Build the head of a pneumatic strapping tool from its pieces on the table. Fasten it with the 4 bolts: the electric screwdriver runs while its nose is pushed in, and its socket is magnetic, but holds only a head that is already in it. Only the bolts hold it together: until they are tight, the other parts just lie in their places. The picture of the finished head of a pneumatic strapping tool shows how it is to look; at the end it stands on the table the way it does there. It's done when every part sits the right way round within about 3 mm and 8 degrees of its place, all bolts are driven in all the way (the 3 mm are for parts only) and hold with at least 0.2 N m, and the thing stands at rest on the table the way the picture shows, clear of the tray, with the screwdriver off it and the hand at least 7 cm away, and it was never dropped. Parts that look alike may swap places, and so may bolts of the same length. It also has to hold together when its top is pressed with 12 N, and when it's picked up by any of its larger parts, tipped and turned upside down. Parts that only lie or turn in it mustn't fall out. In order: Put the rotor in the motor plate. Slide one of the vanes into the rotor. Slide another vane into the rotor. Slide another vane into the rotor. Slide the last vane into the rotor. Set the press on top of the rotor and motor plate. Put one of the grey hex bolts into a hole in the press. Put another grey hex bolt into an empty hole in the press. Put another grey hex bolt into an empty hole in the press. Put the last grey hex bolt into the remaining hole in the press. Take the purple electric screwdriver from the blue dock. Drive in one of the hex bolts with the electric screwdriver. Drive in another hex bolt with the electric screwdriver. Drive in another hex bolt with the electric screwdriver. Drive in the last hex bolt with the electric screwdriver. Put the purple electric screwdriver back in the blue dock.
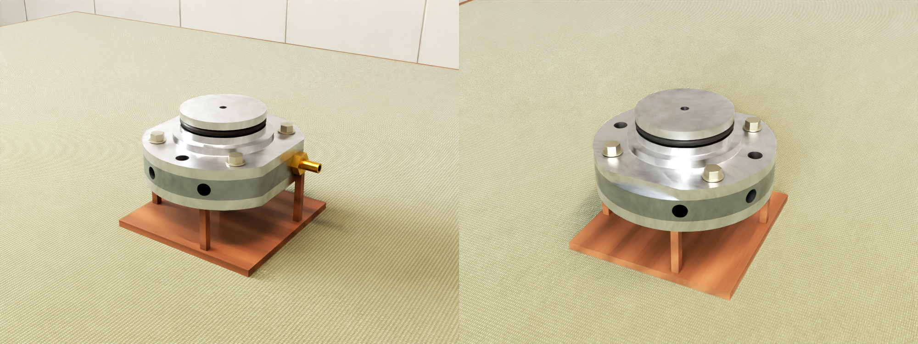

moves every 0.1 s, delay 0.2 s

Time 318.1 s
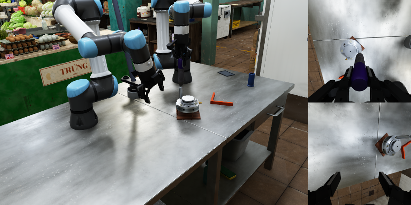C526 R494616499524594525568466565085 L530601566500600499434500575031

L500506500
L500506500
L500507501
hold
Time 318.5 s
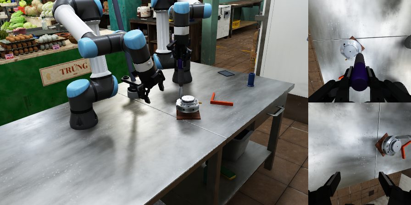C526 R494616499524594525568466565085 L530602566500600499434500575031

L500507500
L500508500
hold
hold
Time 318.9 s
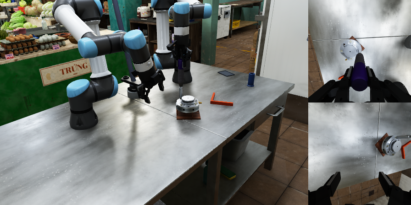C526 R494616499524594525568466565085 L530603566499600500434500575031

L500505500
L500507500
hold
L500507500
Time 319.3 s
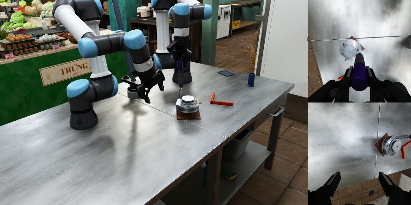C526 R494616499524594525568466565085 L530603566500600500434500575031

hold
L500507500
L500507500
L500508501
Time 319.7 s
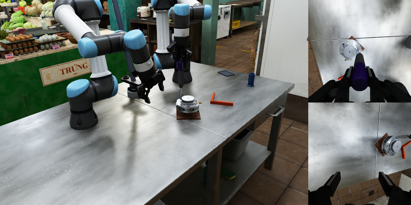C526 R494616499524594525568466565085 L530604566500600500434500575031

hold
hold
hold
L500508500
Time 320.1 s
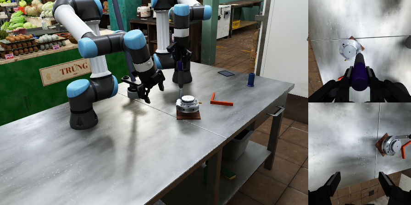C526 R494616499524594525568466565085 L530604566500600500434500575031

hold
hold
hold
L501508500
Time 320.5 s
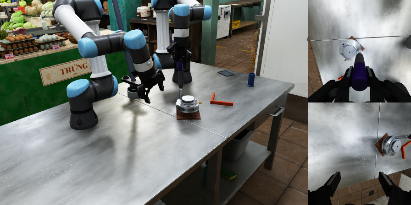C526 R494616499524594525568466565085 L530604566500600500434500575031

hold
hold
hold
hold
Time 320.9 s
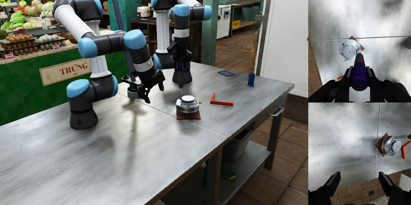C526 R494616499524594525568466565085 L530604566499600500434500575031

hold
L500505501
L500497501
L500487500
L501481499
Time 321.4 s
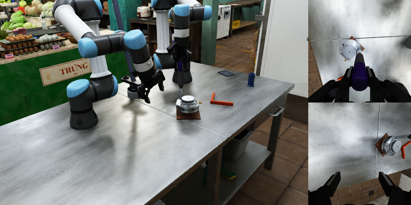C526 R494616499524594525568466565085 L530603566500600500434500575031

L504476496
L511484490
L518494482
L526500474500500500500
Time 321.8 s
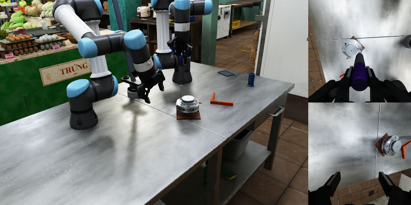C526 R494616499524594525568466565085 L532596564500600499434501575031

L531500468
L528500472
L521500480
L514499486
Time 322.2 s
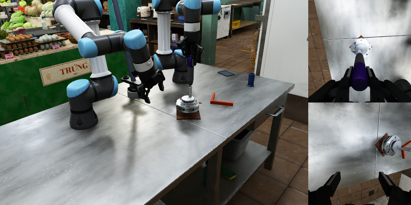C526 R494616499524594525568466565085 L545596551500600500434500575031

L509500490
L505499494
L504499497
hold
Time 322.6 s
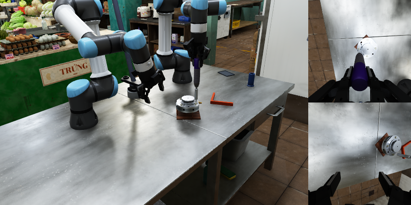C526 R494616498524594525568466565085 L549596548500600499434500575031

hold
hold
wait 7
L499500499
L497505497
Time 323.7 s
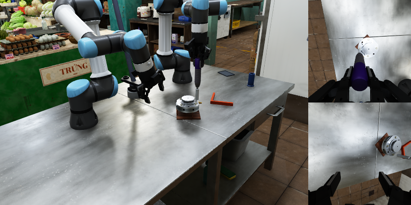C526 R494616499524594525568466565085 L549596547500600499434501575031

L495510495501500501500
L496508496
hold
hold
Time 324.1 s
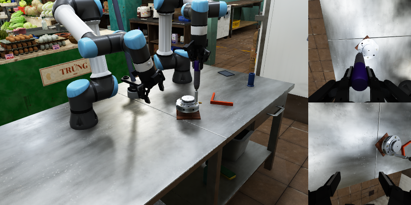C526 R494616499524594525568466565085 L548600546499600500434499575031

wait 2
L500501500
L500504500
L501506500
L501506500
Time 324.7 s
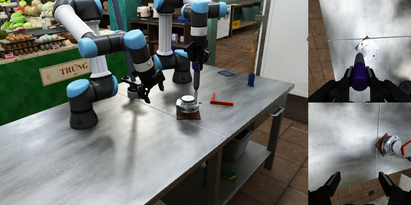C526 R494616499524594525568466565085 L548600546499600500434499575031

L500507500
L500506500
L500506501
L500507501
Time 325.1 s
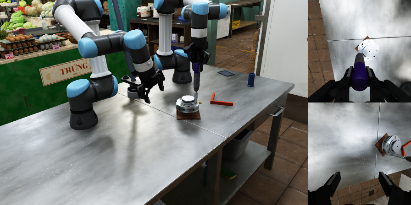C526 R494616499524594525568466565085 L548602546499600500434500575031

L500506500
L500505500
L500507500
L500507501
